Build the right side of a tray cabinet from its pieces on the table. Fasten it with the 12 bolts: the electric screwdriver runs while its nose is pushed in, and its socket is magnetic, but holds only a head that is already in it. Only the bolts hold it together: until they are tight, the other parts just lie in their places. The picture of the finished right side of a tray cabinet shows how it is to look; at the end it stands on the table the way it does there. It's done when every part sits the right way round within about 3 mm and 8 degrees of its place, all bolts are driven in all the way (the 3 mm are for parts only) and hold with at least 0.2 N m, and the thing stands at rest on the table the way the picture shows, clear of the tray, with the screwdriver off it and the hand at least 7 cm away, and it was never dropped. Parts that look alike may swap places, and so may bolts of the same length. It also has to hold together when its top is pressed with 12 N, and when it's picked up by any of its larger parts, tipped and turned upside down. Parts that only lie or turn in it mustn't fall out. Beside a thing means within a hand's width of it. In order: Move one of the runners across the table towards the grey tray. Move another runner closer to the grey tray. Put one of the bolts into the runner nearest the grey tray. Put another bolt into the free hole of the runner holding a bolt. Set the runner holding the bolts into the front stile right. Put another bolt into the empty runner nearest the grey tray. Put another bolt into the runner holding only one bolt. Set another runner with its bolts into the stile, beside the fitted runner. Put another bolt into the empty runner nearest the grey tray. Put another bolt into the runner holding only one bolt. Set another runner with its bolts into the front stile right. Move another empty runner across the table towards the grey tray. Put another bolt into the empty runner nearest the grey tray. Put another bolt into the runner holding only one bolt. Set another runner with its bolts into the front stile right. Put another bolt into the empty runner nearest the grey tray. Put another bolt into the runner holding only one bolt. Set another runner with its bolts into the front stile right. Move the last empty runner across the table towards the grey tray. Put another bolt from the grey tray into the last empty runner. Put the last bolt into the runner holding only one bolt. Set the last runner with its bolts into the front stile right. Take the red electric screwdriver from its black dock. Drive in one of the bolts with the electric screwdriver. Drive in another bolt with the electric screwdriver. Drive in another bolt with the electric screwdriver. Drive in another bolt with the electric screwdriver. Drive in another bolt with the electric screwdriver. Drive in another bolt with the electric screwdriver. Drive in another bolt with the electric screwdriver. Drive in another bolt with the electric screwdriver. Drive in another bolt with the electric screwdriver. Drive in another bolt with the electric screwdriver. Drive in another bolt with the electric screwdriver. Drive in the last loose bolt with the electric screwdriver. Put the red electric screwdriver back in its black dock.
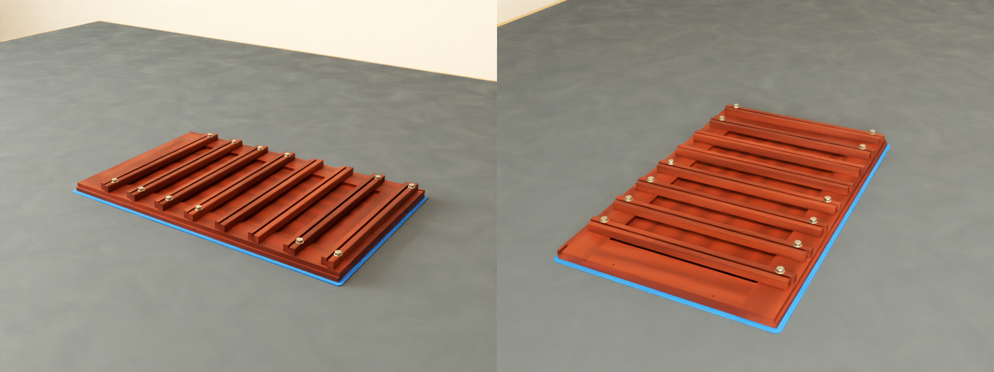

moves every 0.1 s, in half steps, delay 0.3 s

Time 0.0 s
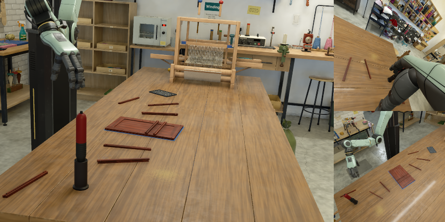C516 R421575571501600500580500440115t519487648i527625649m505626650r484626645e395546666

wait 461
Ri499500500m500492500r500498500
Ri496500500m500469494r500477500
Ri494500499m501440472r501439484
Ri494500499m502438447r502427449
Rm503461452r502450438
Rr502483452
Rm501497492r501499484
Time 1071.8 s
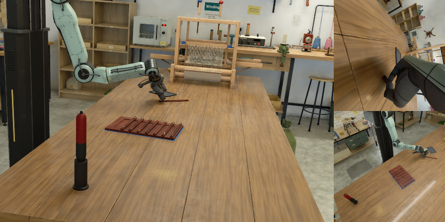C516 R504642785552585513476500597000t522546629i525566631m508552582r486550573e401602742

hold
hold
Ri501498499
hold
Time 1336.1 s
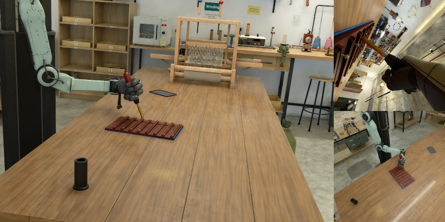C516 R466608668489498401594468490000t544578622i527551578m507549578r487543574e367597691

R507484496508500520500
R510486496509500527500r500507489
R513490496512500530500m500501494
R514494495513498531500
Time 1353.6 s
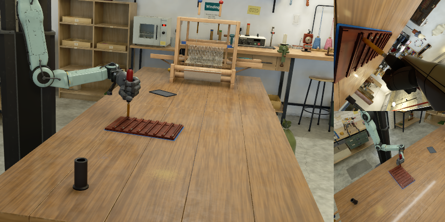C516 R462608668488509401599512489000t544578622i527551578m507549578r487543574e363598688

hold
Ri500504487
hold
R500506500m500501494
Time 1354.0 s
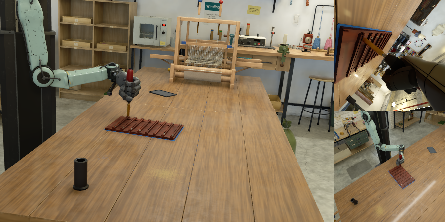C516 R462609668488509401599512489000t544578622i527551578m507549578r487543574e363598688

hold
Rr500507489
Ri501503487
hold
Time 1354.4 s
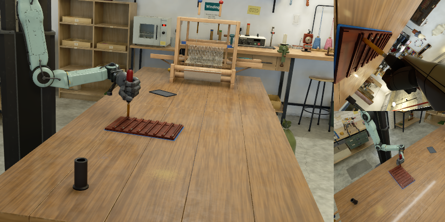C516 R462609668488509401599511489000t544578622i527551578m507549578r487543574e363598688

R500506500
hold
hold
hold
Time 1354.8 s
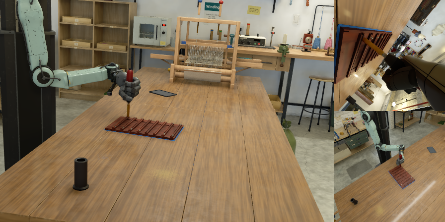C516 R462609668488509401599511489000t544578622i527551578m507549578r487543574e363598688

Ri501504487
hold
hold
Rt497507494
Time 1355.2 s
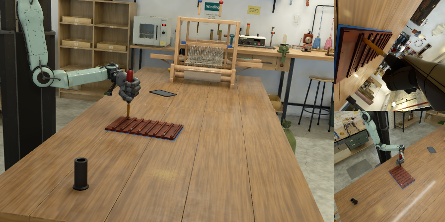C516 R462609668488509401599511489000t544578622i527551578m507549578r487543574e363598688

R500506500i502503487
hold
hold
hold
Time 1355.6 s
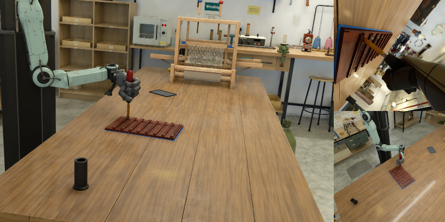C516 R462609668488509401599511489000t544578622i527551578m507549578r487543574e363598688

Rt498506496
hold
hold
hold
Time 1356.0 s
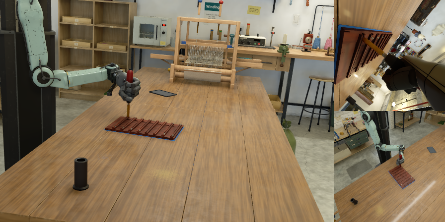C516 R462609668489509401599511490000t544578621i527551578m507549578r487543574e363598688

hold
Ri501504488m500502495
hold
hold
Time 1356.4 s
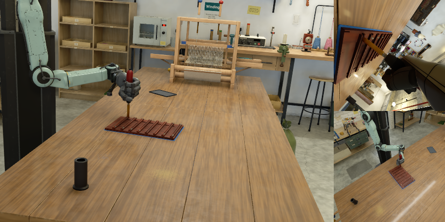C516 R462609668488509401599511489000t544578621i528551578m507549578r487543574e363598688

Rt497506497
hold
Rr499507489
hold
hold
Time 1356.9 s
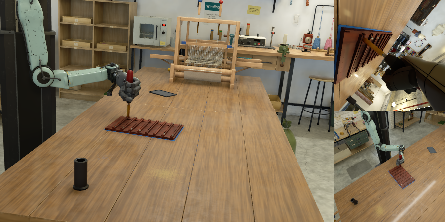C516 R462609668488509401599511489000t544578622i527551578m507549578r487543574e363598688

hold
Rm500501494
Rt498507495
hold
hold
hold
hold
hold
hold
Ri500504487
hold
hold
hold
Rt497507495
Ri501504487
hold
hold
hold
hold
Ri502503487
Rt498507494r500507489
hold
hold
hold
hold
Rt498507496
hold
hold
hold
Ri501504488
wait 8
R500498503m501502494
R499500496503500500500t497507496
R498510477520500498500
R495520466533500497500
R494526462537500495500t497507495i500504487
R494530462538500494500
R495532463538500494500r499507489
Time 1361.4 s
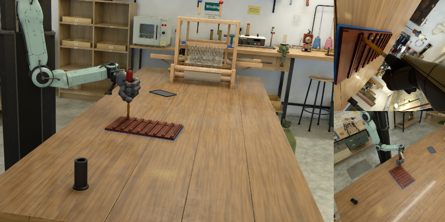C516 R462610666488516402599512490000t544578622i527551578m507549578r487543574e362598687

R496524473531500495500
R497508489517500498500m500501494
R499494499
R500488500t498507494i501503487
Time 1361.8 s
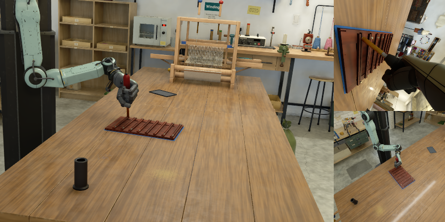C516 R461618658489543411599511493000t544578622i527551578m507549578r487543574e356599684

R500490500
hold
hold
hold
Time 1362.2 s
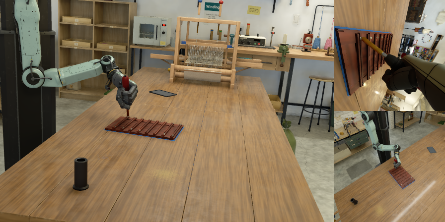C516 R461618656489550414599510494000t544578622i527551578m507549578r487543574e355599684

hold
Rt497506496m500501495
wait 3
Ri501504488
hold
Rt498506496
Rm499502494
hold
hold
Rt498506497
hold
Rm500501495
Ri502503487
hold
R500494500t497507495
R500482500m501502494
R499468493
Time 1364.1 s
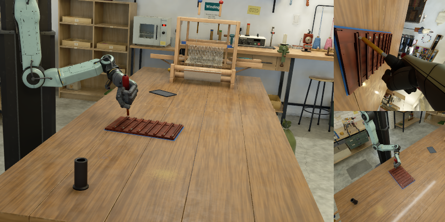C516 R461618656489549414599510494000t544577623i527551578m507549578r487543574e355599684

R501464469499504499500
R501466441496508498500
R501472417494510500500t497507495i501504488
R501478405493510498500
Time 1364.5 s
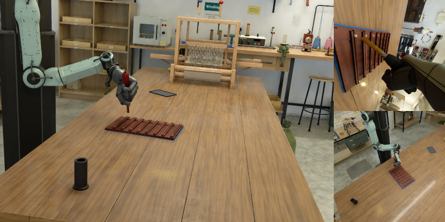C516 R461612653489549413599510493000t544578622i528551578m507549578r487543574e356599684

R498480400493510498500
R495480399492510500500
R495482399492508500500t497507494
R495482399492508500500m500501495
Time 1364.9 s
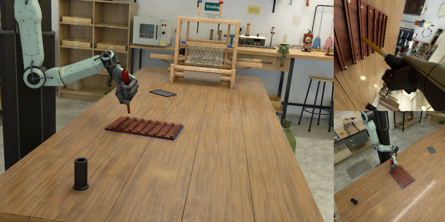C516 R461608636483545412598509485000t544578622i527551578m507549578r487543574e358599684

R493480399492510500500
R493480399493510501500
R493480399493508501500t498506496
R491480401492508500500i500504488
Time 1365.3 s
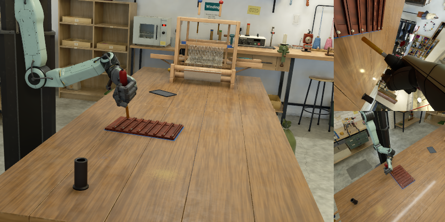C516 R460603613476539411597508477000t544578621i527551578m507549578r487543574e362598682

R488482401493508501500m499501494
R487480399493508501500
R485480401493508501500
R483480401494508503500
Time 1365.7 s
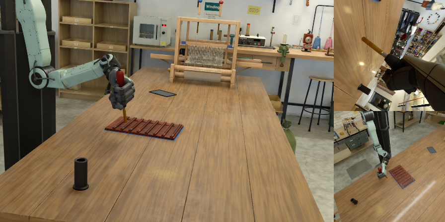C516 R458599591468533411595508469000t544578621i527551578m507549578r487543574e368598678

R481480402494508503500
R481478402494508503500t498506497
R481478402494508503500i501503487m500502495r500507488
R478478402494508503500
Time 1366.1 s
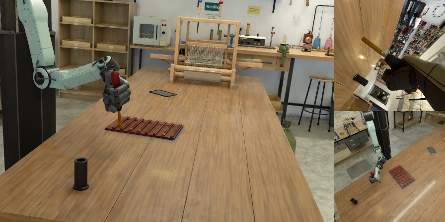C516 R454595568461527412592508462000t544578621i527551578m506549578r487543574e375596671

R477478403494508503500
R477478403496508504500m501502495
R474478403496508504500
R471478403496508504500
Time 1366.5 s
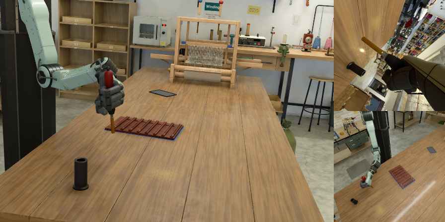C516 R449590547454521414589509455000t544578623i527551578m507549578r487543574e381592661

R470478404496508504500t497506495
R470478404496508504500m500501495r499507489
R467476404496508504500
R468480409496506504500
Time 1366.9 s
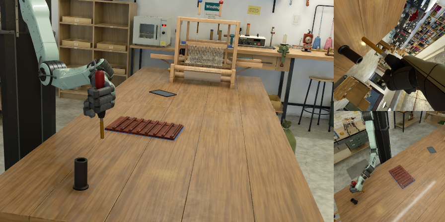C516 R442585522446514417584510447000t544578622i527551578m507549578r487543574e388585646

R472500422497504503500i501504488
R477520439500504503500
R488532467
R499530490
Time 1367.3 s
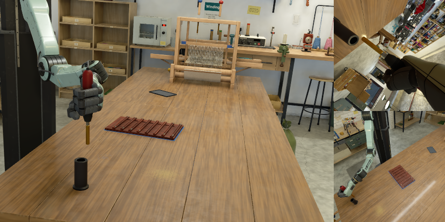C516 R436581505441509420581511442000t544578622i527551578m507549578r487543574e391579636

R501520501
hold
hold
hold
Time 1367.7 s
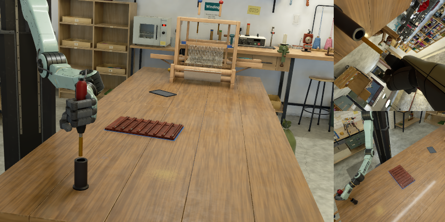C516 R433588498440508421580512441000t544578622i527551578m507549578r487543574e392575630

hold
hold
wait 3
Rm499501494
hold
